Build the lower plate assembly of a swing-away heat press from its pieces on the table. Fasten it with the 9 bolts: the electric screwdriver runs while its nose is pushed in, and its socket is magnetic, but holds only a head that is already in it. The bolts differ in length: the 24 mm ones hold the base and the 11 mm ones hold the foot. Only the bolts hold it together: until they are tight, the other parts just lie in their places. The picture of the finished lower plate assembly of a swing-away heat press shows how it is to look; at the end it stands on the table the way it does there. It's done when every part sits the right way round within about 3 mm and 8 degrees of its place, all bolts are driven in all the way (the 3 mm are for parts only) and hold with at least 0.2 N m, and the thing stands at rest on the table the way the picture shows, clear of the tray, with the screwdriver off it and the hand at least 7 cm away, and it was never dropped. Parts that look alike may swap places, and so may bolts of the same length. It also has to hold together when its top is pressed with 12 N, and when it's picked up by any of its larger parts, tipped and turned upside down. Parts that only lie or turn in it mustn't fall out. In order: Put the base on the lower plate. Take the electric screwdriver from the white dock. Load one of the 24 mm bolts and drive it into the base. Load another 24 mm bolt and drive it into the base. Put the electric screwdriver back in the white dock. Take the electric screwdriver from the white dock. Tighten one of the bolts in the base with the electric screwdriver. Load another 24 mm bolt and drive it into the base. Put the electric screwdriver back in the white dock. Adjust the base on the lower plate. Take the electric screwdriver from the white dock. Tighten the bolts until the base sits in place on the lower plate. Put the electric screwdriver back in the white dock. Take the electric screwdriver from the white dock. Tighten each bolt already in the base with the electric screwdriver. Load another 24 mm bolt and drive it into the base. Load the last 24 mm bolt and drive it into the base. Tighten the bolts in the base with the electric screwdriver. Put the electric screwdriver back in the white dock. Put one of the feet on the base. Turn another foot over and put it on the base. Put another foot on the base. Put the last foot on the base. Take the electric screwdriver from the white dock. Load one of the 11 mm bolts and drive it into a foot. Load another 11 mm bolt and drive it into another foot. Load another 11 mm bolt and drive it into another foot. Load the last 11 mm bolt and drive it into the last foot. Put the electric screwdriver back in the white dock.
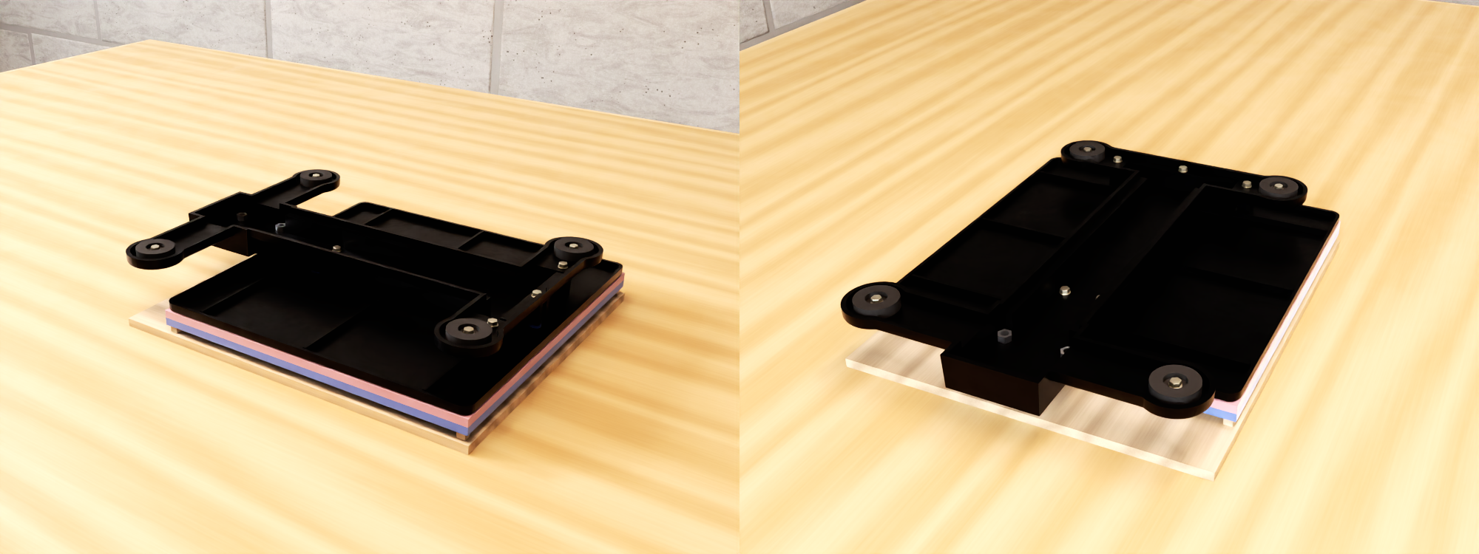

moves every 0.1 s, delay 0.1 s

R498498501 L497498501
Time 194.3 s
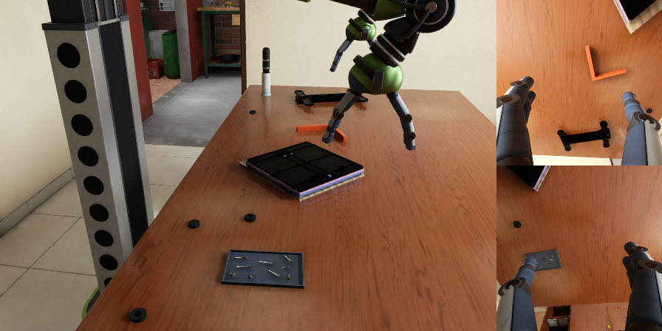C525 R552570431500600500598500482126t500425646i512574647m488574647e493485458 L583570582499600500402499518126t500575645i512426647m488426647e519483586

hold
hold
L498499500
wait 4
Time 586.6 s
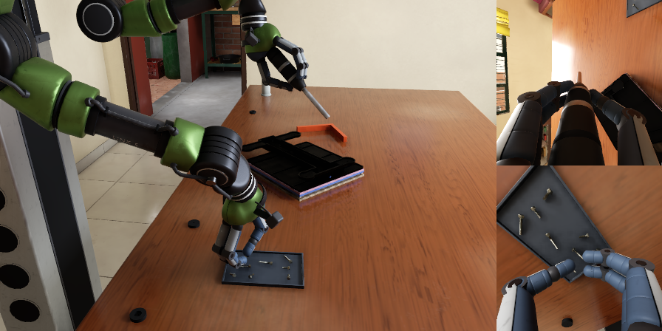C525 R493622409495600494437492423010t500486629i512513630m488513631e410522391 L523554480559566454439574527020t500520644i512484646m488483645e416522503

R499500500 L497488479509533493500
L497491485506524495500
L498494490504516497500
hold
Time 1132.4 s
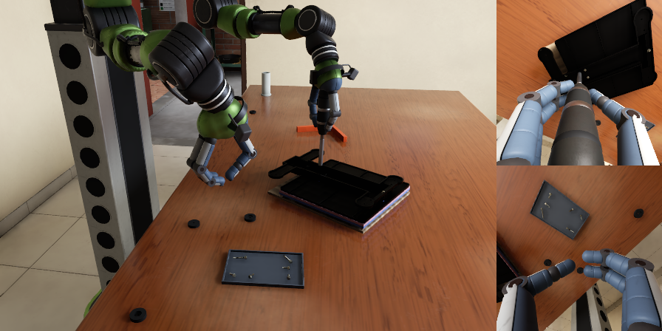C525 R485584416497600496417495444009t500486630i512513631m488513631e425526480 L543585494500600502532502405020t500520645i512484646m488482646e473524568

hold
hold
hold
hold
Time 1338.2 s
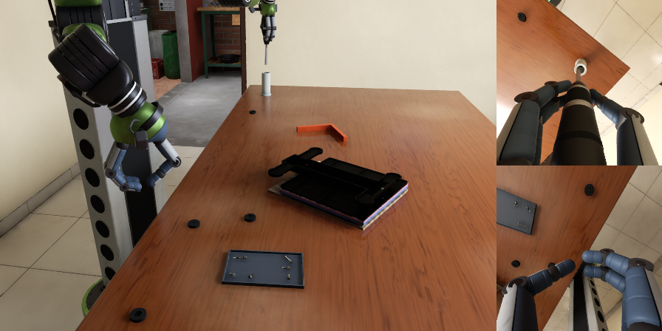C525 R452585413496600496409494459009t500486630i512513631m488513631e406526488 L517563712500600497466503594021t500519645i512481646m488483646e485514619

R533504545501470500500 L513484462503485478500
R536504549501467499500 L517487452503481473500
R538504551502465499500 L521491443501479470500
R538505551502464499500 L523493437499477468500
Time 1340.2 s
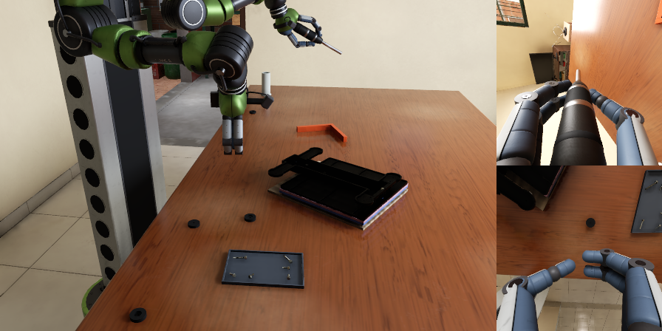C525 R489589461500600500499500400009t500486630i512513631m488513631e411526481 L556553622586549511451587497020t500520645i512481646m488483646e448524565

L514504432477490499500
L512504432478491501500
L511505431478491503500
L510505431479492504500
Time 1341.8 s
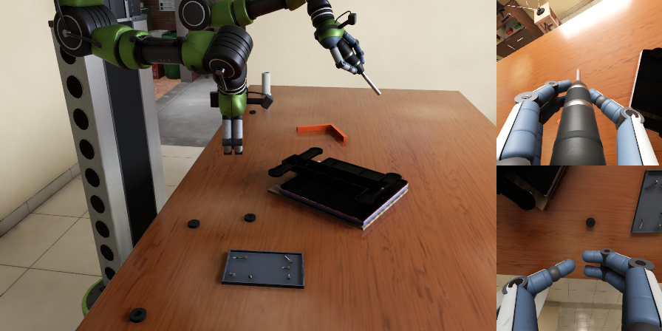C525 R489589461500600500499500400009t500486630i512513631m488513631e411526481 L572560537561579499456533416020t500519645i512481646m488483645e466526577

L513503429488483526500
L513503430489482528500
L513502432492481530500
L512502434494481531500
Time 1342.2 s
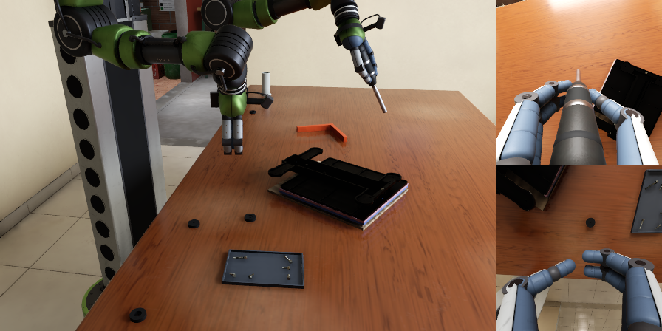C525 R489589461500600500499500400009t500486630i512513631m488513631e411526481 L576563516538593498467511406020t500519645i512481646m488483645e486524568

L511501441497483530500
L509500450499485528500
L507500462500488522500
L505499474500492516500
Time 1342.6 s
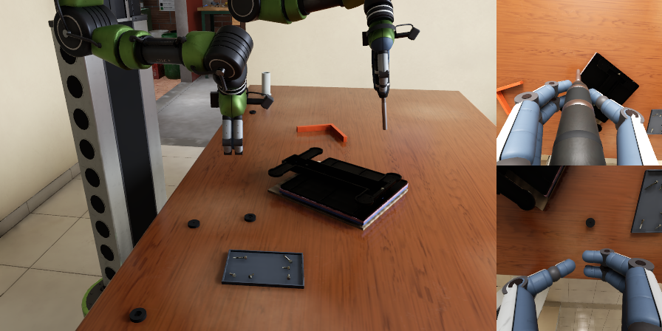C525 R489589461500600500499500400009t500486630i512513631m488513631e411526481 L579564498507600499483500401020t500519645i512481645m488483645e504515556

L502499485500495509500
R499499501
hold
hold
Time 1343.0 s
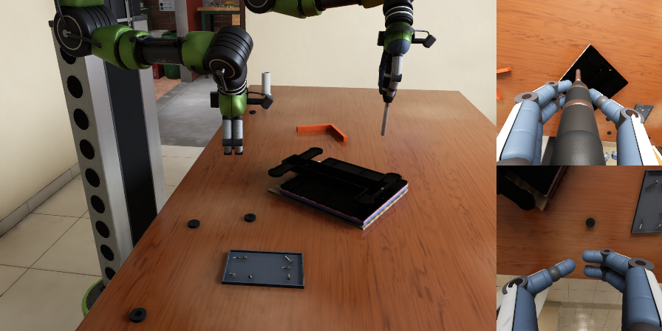C525 R488589461500600500499500400009t500486630i512513631m488513631e411526481 L580565493496600499489499401020t500519645i512481645m488483645e509512553

hold
hold
hold
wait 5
B501497502
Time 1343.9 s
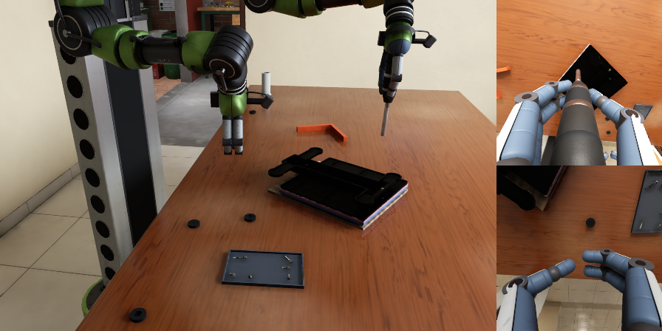C525 R489589461500600500499500400009t500486630i512513631m488513631e411526481 L580565492496600499489499401020t500519645i512481645m488483645e509512553

B503489507
B505478513
B507467519
B510458524
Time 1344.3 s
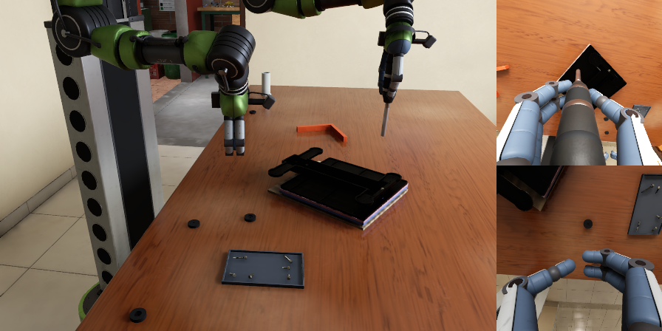C525 R489589456500600499502499400009t500486630i512513631m488513631e410526473 L580565491496600499493498400020t500519645i512481645m488483645e506512548

B512449529
B514443533
B515438536
B517436538
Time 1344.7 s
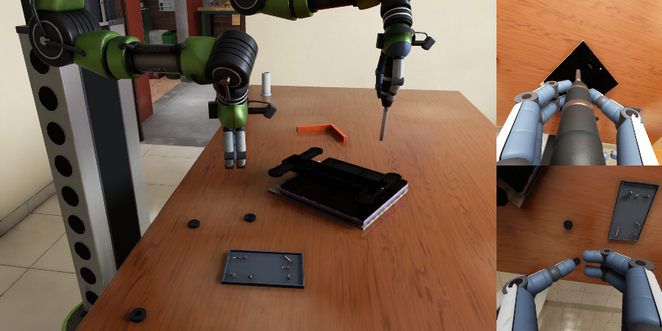C525 R490589439500600500511500401009t500486630i512513631m488513631e410526450 L576564482496600499502499400020t500519645i512481645m488483645e498512533

B517434539
B517435539
B516436537
B515440535
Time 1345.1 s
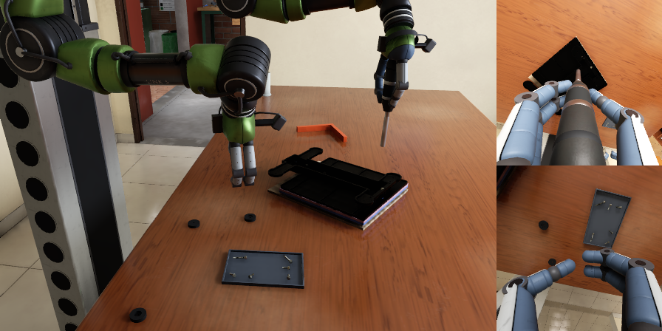C525 R493589420500600500523500403009t500486630i512513631m488513631e413526422 L575565473496600498513499401020t500519645i512481645m488483645e491512515

B513445532
B512453528
L499498503 B510461523
B507471517
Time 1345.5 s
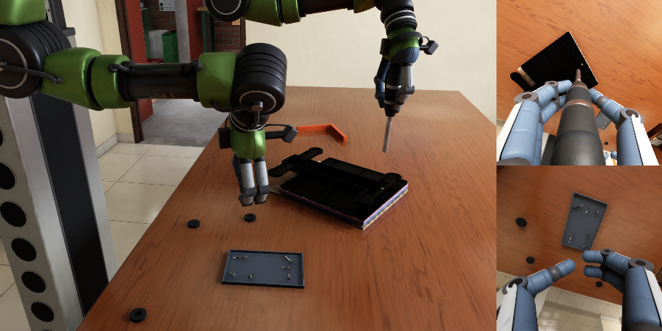C525 R497589406500600500531500405009t500486630i512513631m488513631e417526401 L574564465497600498522499402020t500519645i512481645m488483645e487512500

B504481511
B502492505
hold
hold
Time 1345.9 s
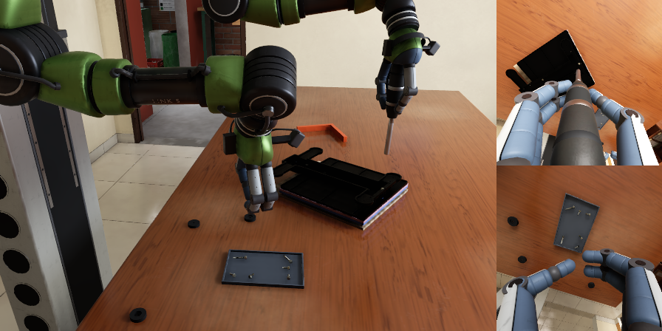C525 R498589403500600500533500405009t500486630i512513631m488513631e418526397 L574564464497600498524499403020t500519645i512481645m488483645e486512497

hold
hold
hold
hold
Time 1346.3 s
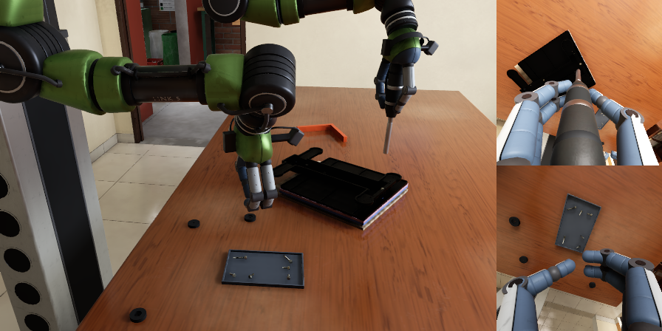C525 R498589404500600500533500405009t500486630i512513631m488513631e418526397 L574564465497600498524499403020t500519645i512481645m488483645e486512497

hold
hold
hold
hold
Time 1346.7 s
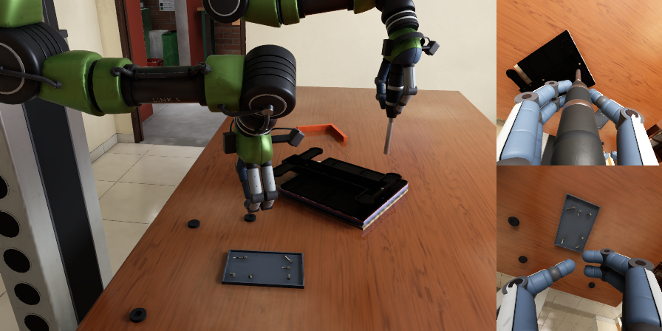C525 R498589404500600500532500405009t500486630i512513631m488513631e418526397 L574564464497600498524499403020t500519645i512481645m488483645e486512497

hold
hold
hold
hold
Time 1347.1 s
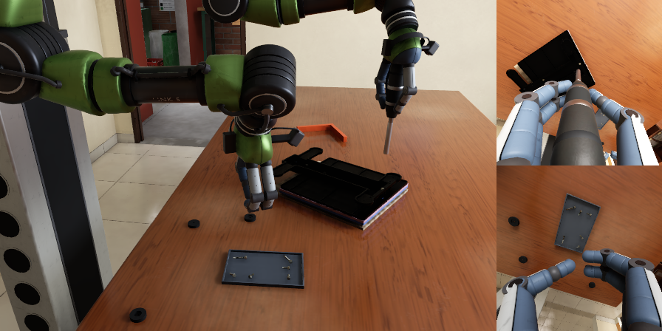C525 R498589404500600500532500405009t500486630i512513631m488513631e418526397 L574564464497600498524499403020t500519645i512481645m488483645e486512497

hold
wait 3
R499501500 L499500500
R499505500e502506500 L499504500e502505500
R499510500e502511500 L499509500e502510500
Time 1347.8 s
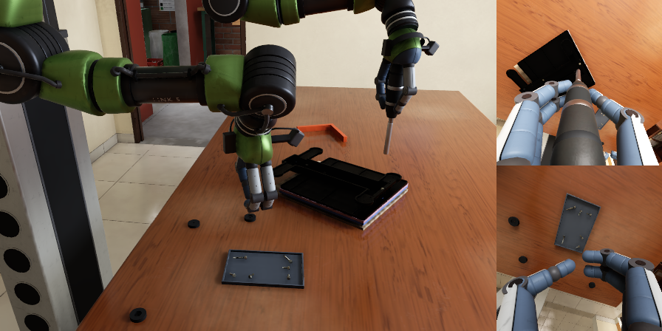C525 R498589404500600500532500405009t500486630i512513631m488513631e418527397 L574565464497600498524499403020t500519645i512481645m488483645e486512497

R499512500 L499511500
hold
R499504500
hold
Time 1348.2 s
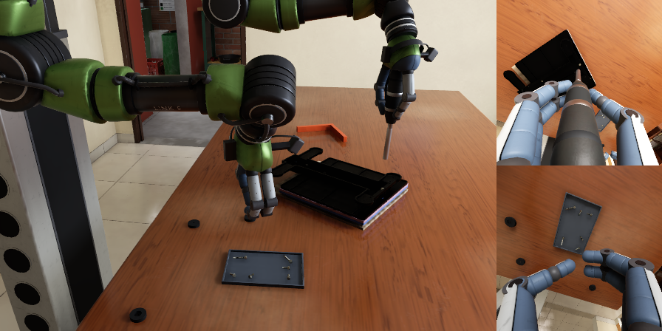C525 R498592404500600500532500405009t500486630i512513631m488513631e418529397 L574568464497600498524499403020t500519645i512481645m488483645e486515497

L498499500
hold
hold
hold
hold
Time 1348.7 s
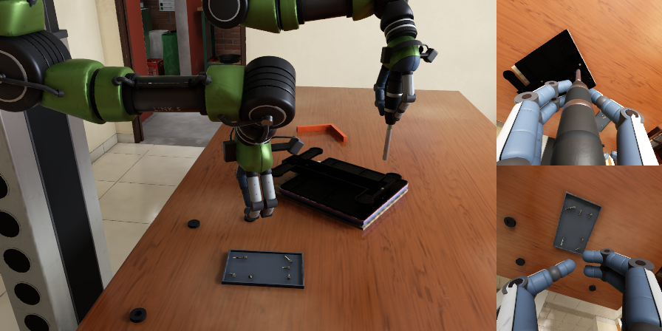C525 R498593404500600500532500405009t500486630i512513631m488513631e418529397 L574568464497600498524499403020t500519645i512481645m488483645e486515497

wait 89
L498502501
L497507501
L495515501
L493521501
L493522501501500500500
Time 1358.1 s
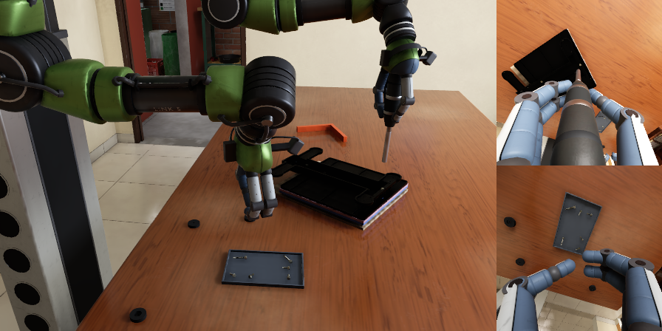C525 R498593404500600500532500405009t500486630i512513631m488513631e418529397 L573571464497600498524499403020t500519645i512481645m488483645e485515497

L494518501501500499500
L496511501
L497505500
hold
